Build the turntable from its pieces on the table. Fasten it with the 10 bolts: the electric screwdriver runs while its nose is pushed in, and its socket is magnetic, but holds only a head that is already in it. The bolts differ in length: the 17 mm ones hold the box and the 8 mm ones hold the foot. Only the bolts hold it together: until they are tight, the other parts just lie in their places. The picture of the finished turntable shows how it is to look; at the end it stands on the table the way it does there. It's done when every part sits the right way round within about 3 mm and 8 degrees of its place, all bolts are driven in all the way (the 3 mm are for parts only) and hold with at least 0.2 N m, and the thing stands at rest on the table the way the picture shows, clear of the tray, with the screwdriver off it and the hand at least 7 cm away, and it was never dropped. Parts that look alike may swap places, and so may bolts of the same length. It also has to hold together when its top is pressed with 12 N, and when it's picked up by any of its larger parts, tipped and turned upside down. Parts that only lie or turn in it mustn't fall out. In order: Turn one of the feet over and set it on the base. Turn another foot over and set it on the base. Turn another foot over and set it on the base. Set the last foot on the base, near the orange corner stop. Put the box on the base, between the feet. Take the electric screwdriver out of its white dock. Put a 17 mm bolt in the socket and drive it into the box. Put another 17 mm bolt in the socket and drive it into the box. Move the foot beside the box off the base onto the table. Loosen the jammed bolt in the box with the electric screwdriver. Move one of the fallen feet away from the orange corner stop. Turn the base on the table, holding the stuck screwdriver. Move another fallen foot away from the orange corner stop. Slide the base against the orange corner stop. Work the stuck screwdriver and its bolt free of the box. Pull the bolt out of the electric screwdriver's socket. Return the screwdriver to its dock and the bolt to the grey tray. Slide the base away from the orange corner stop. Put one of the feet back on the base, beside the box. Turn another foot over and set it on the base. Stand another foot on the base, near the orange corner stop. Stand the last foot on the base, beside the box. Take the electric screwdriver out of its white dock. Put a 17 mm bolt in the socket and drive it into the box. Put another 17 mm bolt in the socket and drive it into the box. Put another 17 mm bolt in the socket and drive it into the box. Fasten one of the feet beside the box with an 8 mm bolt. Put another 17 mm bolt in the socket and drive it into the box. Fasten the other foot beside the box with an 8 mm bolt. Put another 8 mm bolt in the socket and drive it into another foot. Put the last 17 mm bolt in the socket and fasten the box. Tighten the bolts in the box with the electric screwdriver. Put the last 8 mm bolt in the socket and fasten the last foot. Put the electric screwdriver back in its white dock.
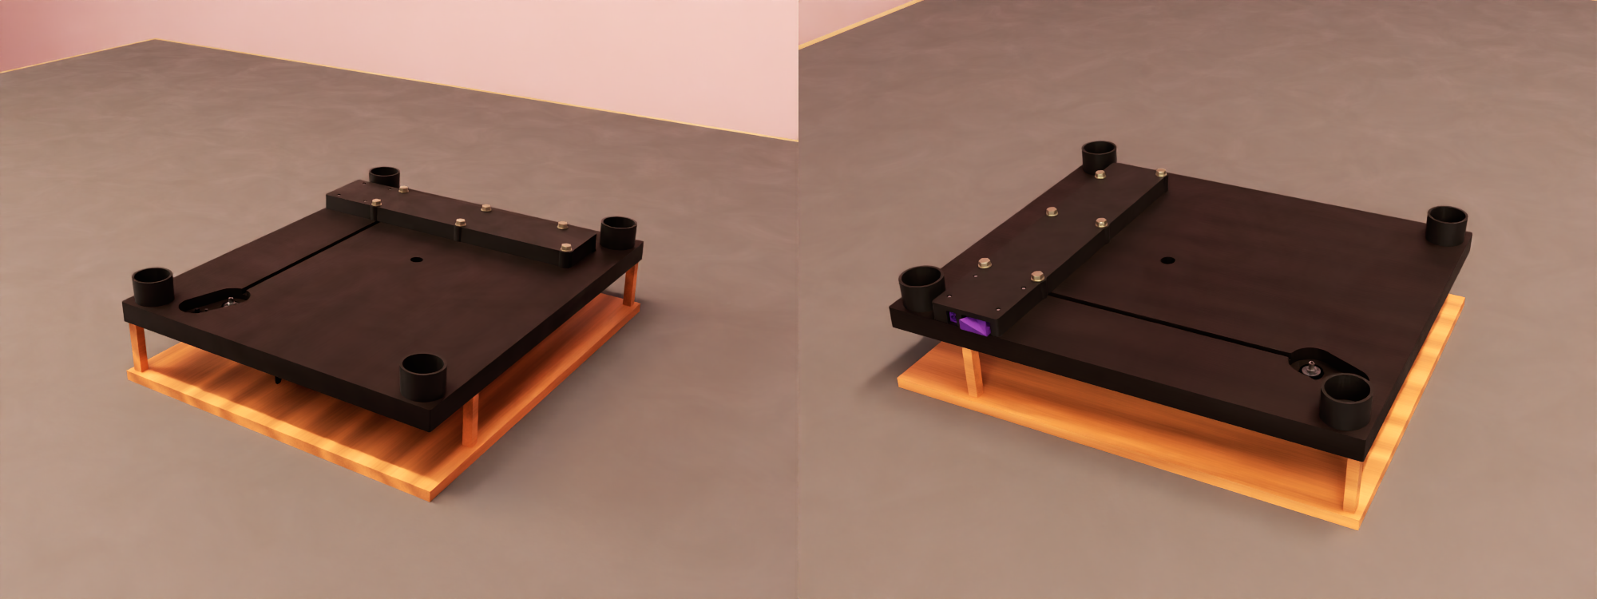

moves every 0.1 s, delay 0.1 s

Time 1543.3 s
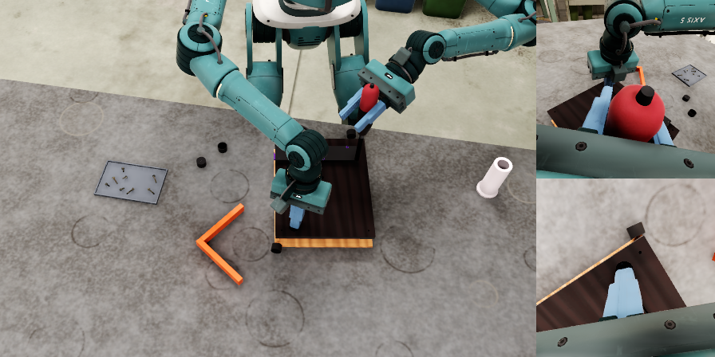C557 R517755385492598483406498535000e467691448 L541713418428536440438507578034e647707486

hold
hold
hold
hold
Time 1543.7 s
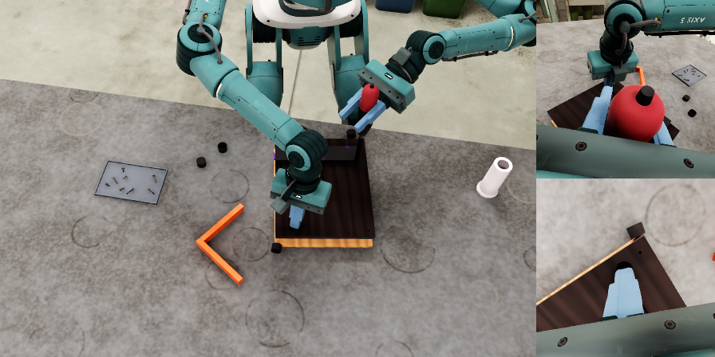C557 R517755385492598483406498535000e467691448 L541713418428536440438507578034e647707486

hold
hold
hold
hold
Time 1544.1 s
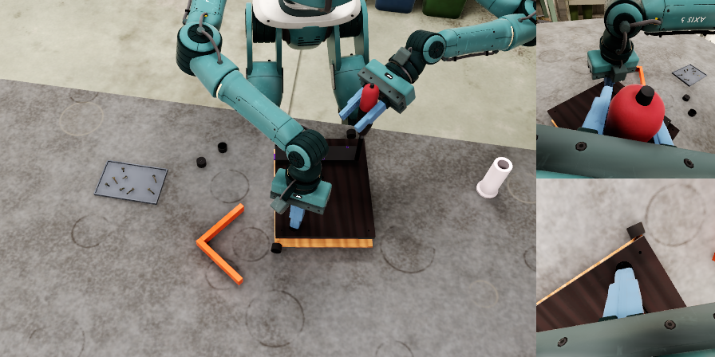C557 R517755385492598483406498535000e467691448 L541713418428536440438507578034e647707486

L500501500
hold
hold
hold
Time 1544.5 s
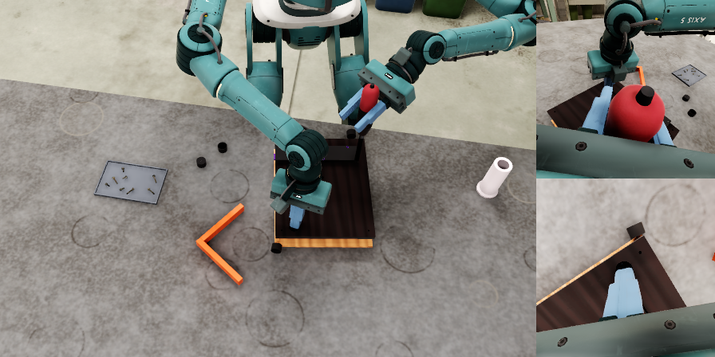C557 R517755385492598483406498535000e467691448 L541713418428536440438507578034e647707486

hold
hold
hold
hold
